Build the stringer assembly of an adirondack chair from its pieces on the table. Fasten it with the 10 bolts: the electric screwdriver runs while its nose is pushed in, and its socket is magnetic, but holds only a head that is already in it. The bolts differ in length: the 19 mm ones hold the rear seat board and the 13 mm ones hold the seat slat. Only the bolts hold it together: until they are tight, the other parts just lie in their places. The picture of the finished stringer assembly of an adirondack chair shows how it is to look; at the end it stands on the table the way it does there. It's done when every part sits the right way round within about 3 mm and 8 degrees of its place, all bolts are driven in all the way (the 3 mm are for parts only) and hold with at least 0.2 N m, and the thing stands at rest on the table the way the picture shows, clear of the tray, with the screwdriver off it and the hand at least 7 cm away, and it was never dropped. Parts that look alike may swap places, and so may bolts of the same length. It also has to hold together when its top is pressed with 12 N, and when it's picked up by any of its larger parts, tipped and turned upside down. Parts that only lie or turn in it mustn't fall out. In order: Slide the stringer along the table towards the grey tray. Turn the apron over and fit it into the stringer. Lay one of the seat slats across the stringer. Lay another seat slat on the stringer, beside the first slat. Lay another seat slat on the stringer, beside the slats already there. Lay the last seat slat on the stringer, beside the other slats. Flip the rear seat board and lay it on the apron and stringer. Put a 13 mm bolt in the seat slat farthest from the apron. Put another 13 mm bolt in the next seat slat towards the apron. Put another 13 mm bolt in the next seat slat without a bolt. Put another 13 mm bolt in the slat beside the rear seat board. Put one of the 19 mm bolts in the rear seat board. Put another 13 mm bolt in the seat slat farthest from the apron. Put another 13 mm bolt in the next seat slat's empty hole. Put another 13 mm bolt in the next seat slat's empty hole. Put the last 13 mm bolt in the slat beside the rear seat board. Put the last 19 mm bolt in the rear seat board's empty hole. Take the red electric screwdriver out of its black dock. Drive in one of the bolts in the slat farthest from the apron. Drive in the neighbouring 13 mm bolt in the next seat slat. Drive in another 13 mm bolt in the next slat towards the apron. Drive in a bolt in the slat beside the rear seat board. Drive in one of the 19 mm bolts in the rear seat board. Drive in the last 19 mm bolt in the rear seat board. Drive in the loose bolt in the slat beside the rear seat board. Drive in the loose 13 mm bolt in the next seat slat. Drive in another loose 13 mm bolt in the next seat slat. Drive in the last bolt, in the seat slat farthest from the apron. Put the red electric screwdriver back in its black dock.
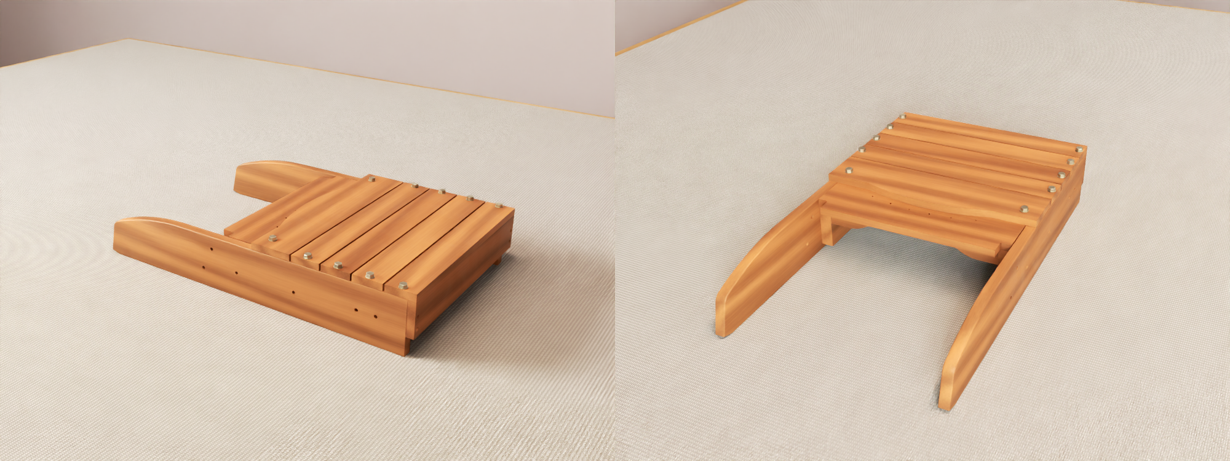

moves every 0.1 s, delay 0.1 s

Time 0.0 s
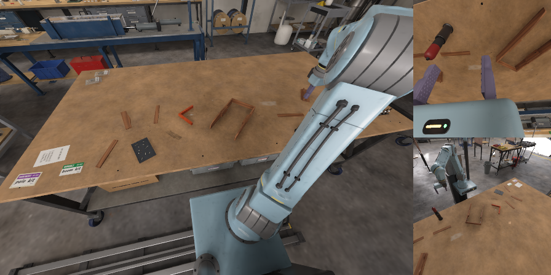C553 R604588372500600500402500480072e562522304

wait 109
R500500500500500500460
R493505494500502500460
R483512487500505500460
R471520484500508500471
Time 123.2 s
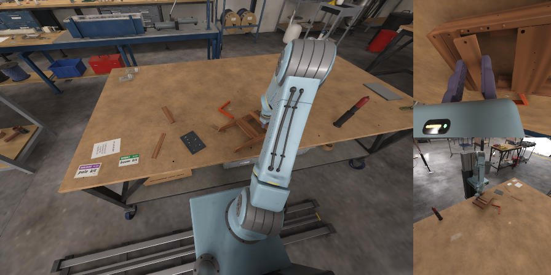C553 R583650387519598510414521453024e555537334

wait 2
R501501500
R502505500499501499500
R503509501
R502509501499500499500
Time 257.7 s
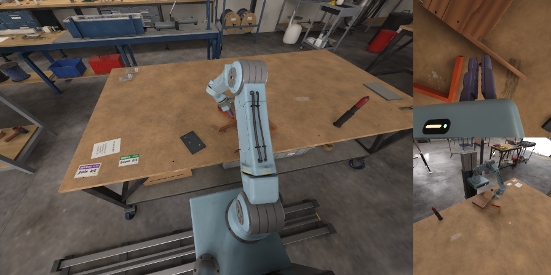C553 R540646407557580483473499404006e530555352

R547491521495502484500
R545490521495502484500
R541494520496501486500
R534500517497501488500
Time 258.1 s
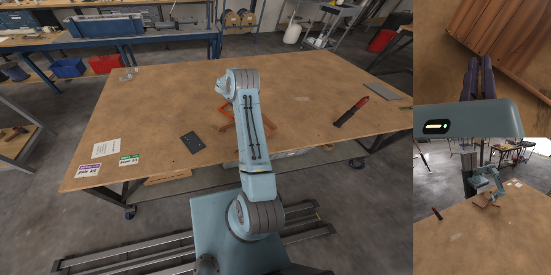C553 R560642416573564476469499405006e529565358

R522508512498500492500
R508514506
R501511501
hold
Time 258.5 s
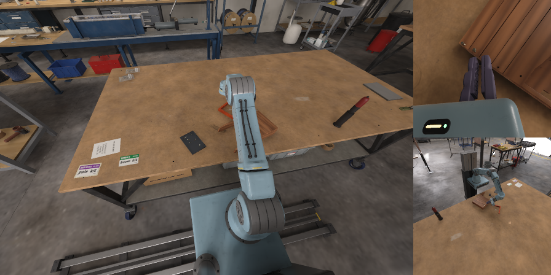C553 R568646420579556474469500405006e530574363

R500501500
hold
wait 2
R499500499
R499501494
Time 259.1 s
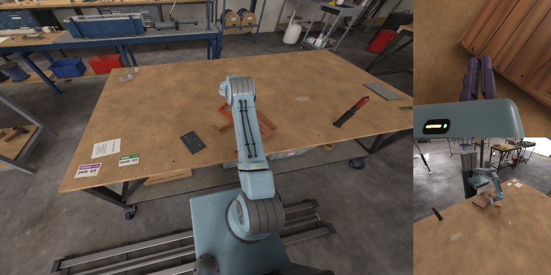C553 R568646420578557475469500405006e530575363

R498503488
R497504486
R497504487
R498504492e504496498
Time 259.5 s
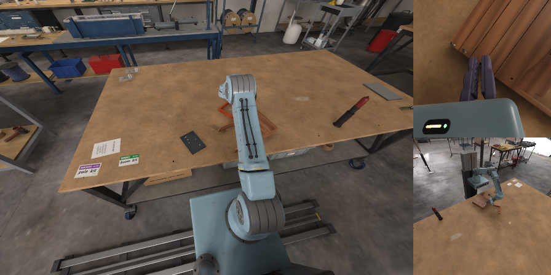C553 R567647416578557475469500405006e529572362

R499504496
R500504499
R500503500
hold
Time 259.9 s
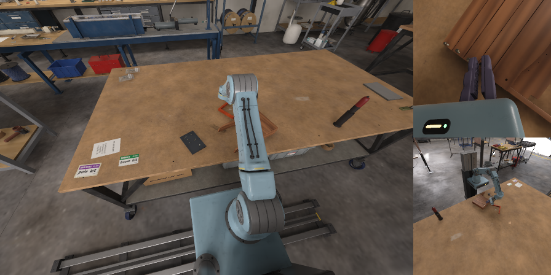C553 R567649414578557475469500405006e530571362

R501502500
hold
hold
hold
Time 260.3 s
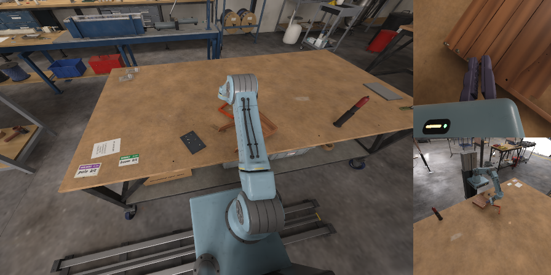C552 R567649414578557475469500405006e530571362

R500502501
hold
R499502502
R498501502
R497501502
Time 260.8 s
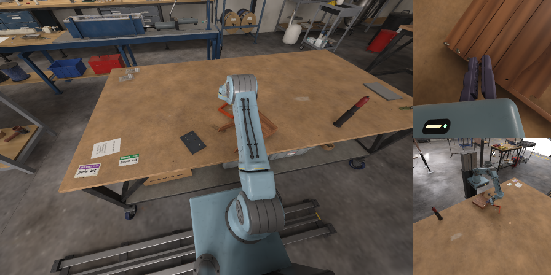C552 R567649414579556474469500405006e530571362

hold
R498500501
hold
R499500501
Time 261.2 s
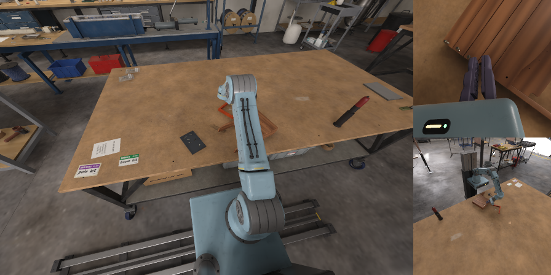C553 R566649414579556474469500405006e530572362

R500501500
R502501500
R503501499
R502501499498501496500
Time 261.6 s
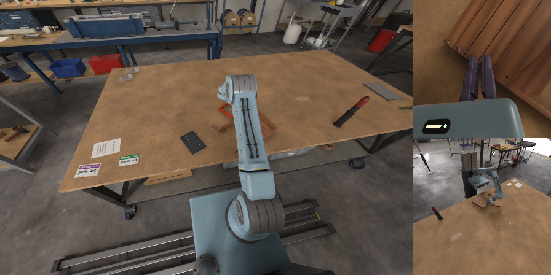C553 R566649415578557475469500405006e530571362

R500500500497501491500
R498500501496500489500
R498500501496500488500
R498500501496500488500
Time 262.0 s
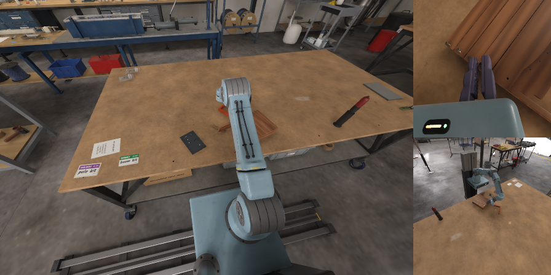C553 R566649415585545472469500405006e526576363

R498500501496499488500
R498500500496500489500
R498501501497500491500
R499501501498500494500
